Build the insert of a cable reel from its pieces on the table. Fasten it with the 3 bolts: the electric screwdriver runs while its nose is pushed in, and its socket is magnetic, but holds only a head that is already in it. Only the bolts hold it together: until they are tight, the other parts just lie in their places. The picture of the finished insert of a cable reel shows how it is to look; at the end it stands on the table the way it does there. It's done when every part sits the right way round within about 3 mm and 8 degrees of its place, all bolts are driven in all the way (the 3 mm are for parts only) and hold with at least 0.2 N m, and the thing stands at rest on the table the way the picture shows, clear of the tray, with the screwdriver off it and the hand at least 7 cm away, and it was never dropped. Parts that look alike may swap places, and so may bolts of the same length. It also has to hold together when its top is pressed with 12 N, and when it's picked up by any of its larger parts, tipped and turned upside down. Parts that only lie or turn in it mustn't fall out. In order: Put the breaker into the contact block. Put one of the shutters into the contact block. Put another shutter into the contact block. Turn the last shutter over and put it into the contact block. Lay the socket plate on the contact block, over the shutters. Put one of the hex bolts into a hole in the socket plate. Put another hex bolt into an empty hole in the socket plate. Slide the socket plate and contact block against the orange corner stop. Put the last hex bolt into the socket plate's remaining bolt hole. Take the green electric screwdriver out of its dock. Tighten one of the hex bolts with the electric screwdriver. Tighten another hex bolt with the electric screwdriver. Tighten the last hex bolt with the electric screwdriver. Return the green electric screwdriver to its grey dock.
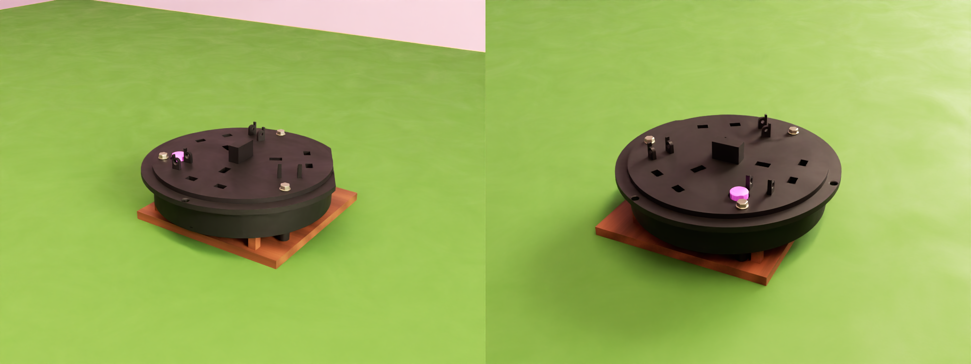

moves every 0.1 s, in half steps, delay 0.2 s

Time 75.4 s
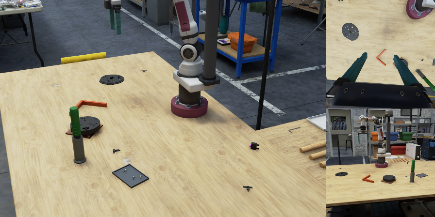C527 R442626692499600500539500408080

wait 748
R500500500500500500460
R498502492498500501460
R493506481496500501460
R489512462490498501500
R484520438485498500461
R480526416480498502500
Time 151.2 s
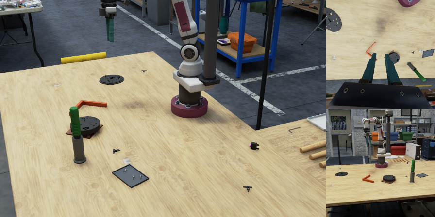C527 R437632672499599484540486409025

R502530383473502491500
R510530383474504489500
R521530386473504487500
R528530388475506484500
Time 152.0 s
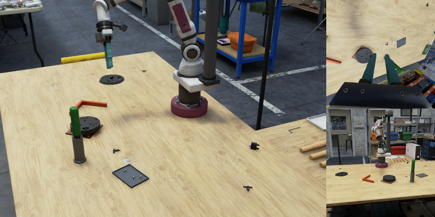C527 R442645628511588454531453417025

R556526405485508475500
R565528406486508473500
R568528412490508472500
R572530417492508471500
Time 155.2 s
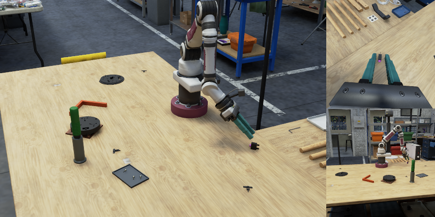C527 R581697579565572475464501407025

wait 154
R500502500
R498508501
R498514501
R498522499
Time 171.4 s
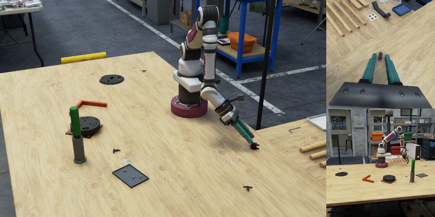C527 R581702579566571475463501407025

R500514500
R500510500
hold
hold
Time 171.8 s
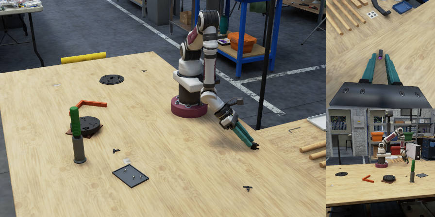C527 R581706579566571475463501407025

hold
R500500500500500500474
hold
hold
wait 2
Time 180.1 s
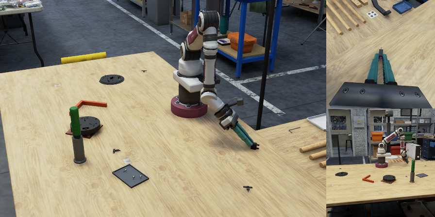C527 R581706579565571475463501407011

R492452494497500503500
R477452486493498506500
R457460475489498512500
R436474466483496521500
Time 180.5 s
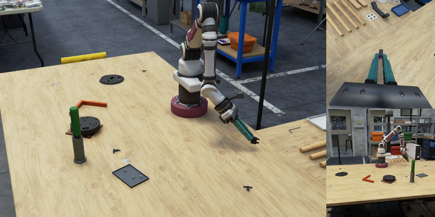C527 R580698578564572473463498407011

R418486461479496529500
R403492459480496531500
R395494460481498535500
R389496463482498538500
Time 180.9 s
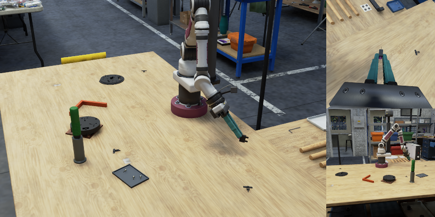C527 R565693571554577466468482407011

R387500468484496538500
R384500473486496539500
R381500478489498541500
R379498485491498542500
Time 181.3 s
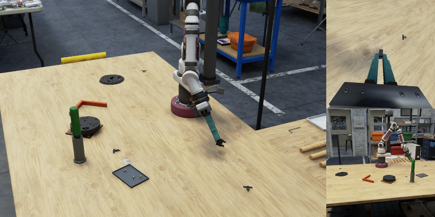C527 R543692564536583458477464410011

R379498491495496541500
R377496498499496540500
R376496504501498539500
R377494508503498539500
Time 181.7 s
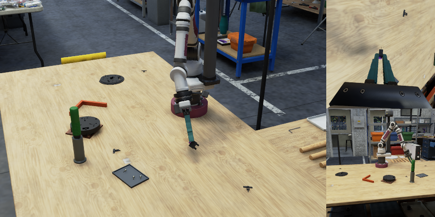C527 R518692562514587454492454411011

R379494512505498540500
R378494518507498540500
R380494524511500537500
R383494527512500536500
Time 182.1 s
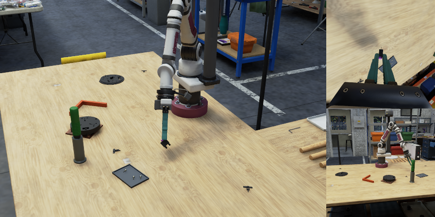C527 R493691564492589455506456411011

R384494531516498535500
R384494540518498534500
R387494547521500531500
R390494550523500531500
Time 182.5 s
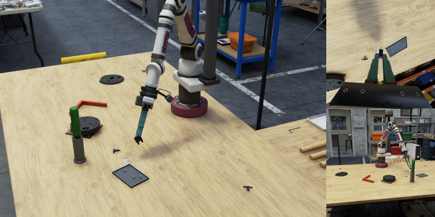C527 R469689570471588462517466408011

R393494556525500530500
R397492561525500528500
R400490566527502528500
R402490570530502525500
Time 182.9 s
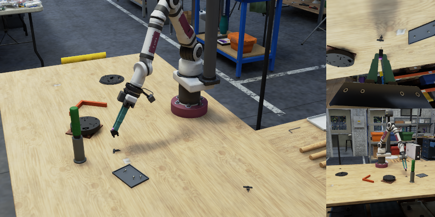C527 R450688579456586474523482404011

R405494573532502524500
R415502574529502521500
R429510570526502518500
R447516555520502513500
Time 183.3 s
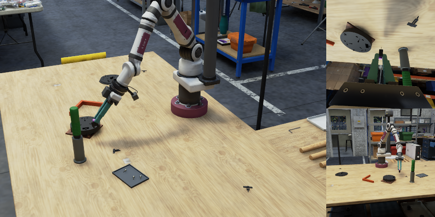C527 R427686595440580492523508403011

R467520537515500508500
R485520519509500504500
R496518507
R501512502
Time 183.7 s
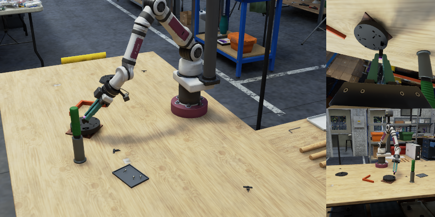C527 R417690604434575502522521405011

hold
hold
hold
hold
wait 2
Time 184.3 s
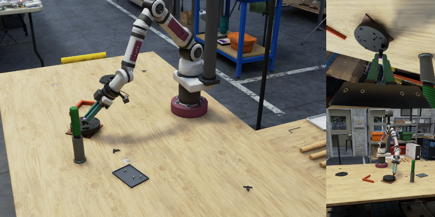C527 R417692605434575503522522405011

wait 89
R500502500
R498508501498500501500
R498514501
R498518501
R500516500
R502514499
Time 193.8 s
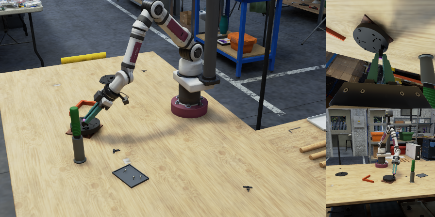C527 R417694605434575502522522405011

R504510499
R502508499
R500506500
R498504499
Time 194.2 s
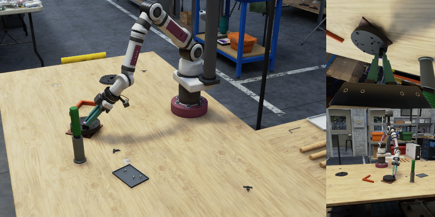C527 R417696605434575502522522405011

R497502497
R497500497
R497500497498500501500
R499500496494500502500
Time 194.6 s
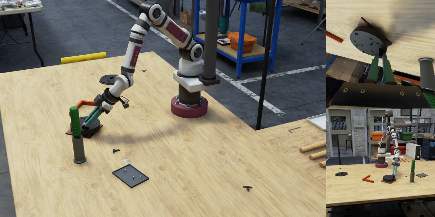C527 R417697605434575502522522405011

R500502500492500502500
R501502502490500503500
R501502502488498501500
R500502500488498501500
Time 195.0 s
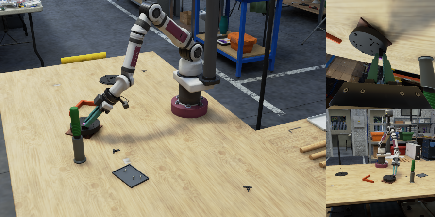C527 R417697604433575499521518404011

R501502502488500503500
R501502502488500503500
R501502502488500501500
R501504502488500501500
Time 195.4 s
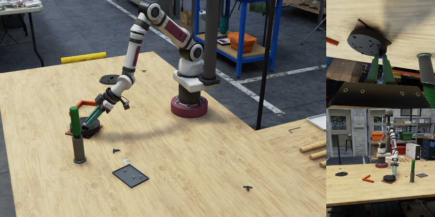C527 R417698604432573492522510403011

R499504502488500503500
R499504502490500503500
R499504502492500502500
R501504502494500502500
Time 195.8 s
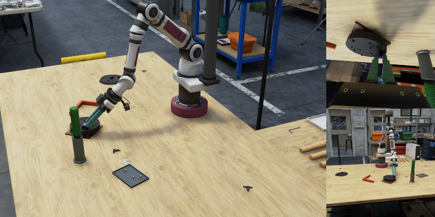C527 R417698605431571486522502402011

R500506500
R500508500
R502508499
R502506499
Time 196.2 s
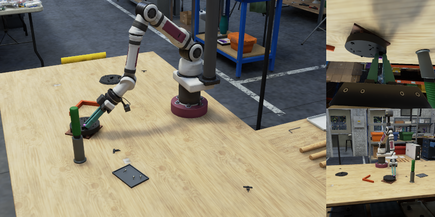C527 R417699605430570483522499402011

hold
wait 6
R500500500500500500515
R500500500500500500511
hold
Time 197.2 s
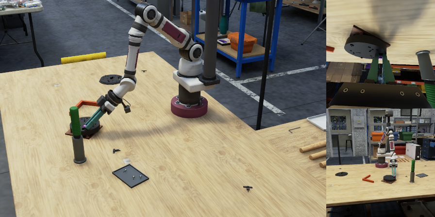C527 R417700605430570483522499402011

hold
hold
R500494500
R500486500
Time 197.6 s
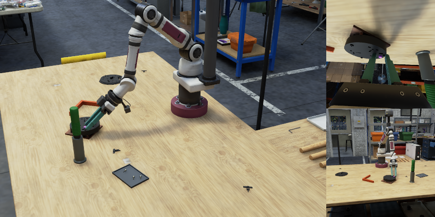C527 R417700605430570483522499402024

R501476502
R501470502
R498472501
R498480499
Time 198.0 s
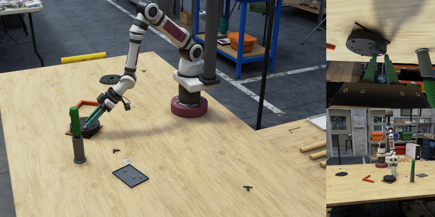C527 R417697605430570483522499402022

R499488498
R500496500
hold
hold
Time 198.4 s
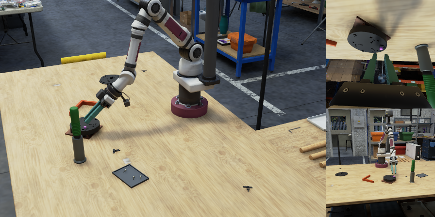C527 R417693605430570483522499402022

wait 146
R502500499499500498518
R505498494497500497500
R507494488494500493500
R515492479489500484500
R523490471485498477500
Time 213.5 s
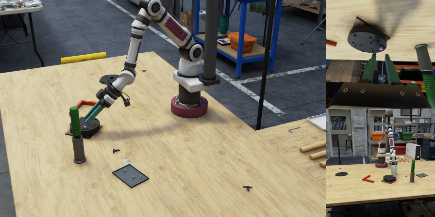C527 R417693605431571483522498402033

R531490462483498471500
R538492458482498466500
R544494456487498462500
R544498458493498460500
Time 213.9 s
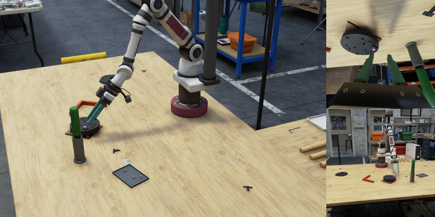C527 R422691599442578476521486403040

R545502454497496459500
R546504456503496460500
R547508460507498460500
R545514462512498461500
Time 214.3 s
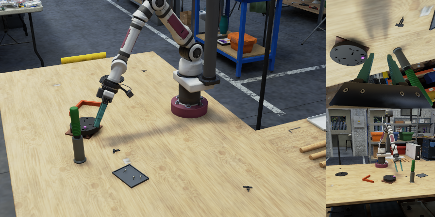C527 R430691591465589470517474405040

R543518463517498464500
R542520465522500467500
R543526467525500470500
R539532470526500474500
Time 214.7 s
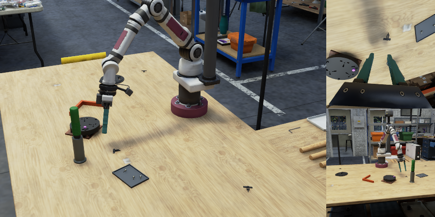C527 R439694583490597478511479403040

R531534477522502481500
R522534483517502487500
R514528490510502493500
R507518494
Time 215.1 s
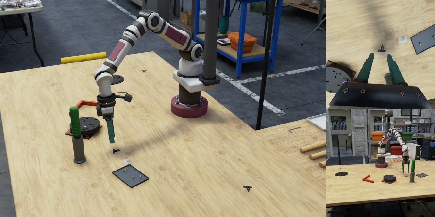C527 R447700577508600496508496400040

R501510498
hold
hold
hold
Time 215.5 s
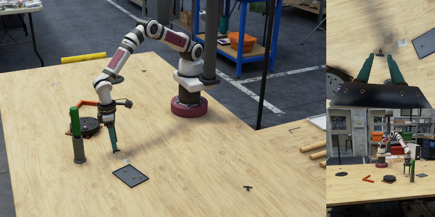C527 R449704575511599501507500400040

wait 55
R500502500
R500508500
R498516501
R498522501
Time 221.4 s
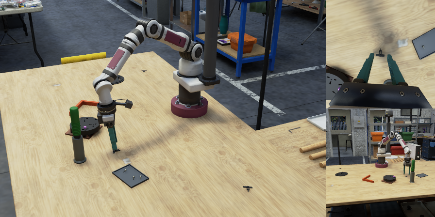C527 R449705575511599501507500400040

R498524501
R501522502
R500514500
R500508500
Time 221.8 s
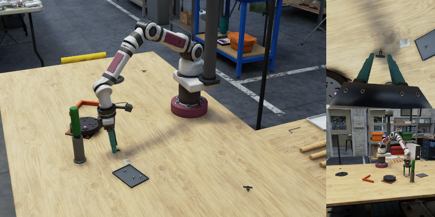C527 R449709575511599501507500400040

hold
hold
R500500500500498500460
hold
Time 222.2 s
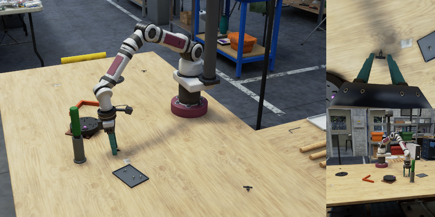C527 R449711575511599501507500400040

R500500500500500500500
hold
hold
hold
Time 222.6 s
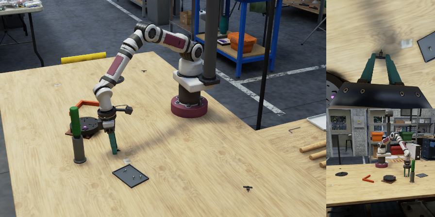C527 R449711575511599501507500400029

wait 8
R500496500
R500488500
R498476501
R493458504500498500500
R482444511500492500500
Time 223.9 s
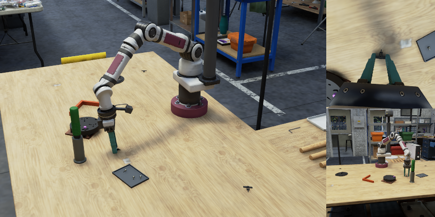C527 R449709576511599501507500400029

R465440525501486502500
R447442540499478504500
R432452553497470505500
R418462561498464507500
